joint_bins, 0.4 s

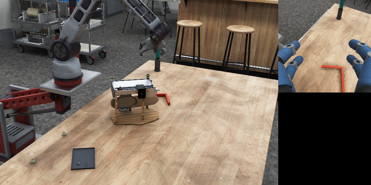R joints -3 27 103 44 84 -48, 728 198 291, -42 67 -61, 84 54 0, 99, tips 18 -58 147, 18 57 147, -18 58 147, -18 -58 147. Torso joints 380. Base. Camera 1390 -1491 825, -36 84 -40, 91 41 2

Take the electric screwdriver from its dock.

87 138 97 114 126 147 201 128 128 128 128 128 128 128 128 128 128 128 128 128 128 128 128
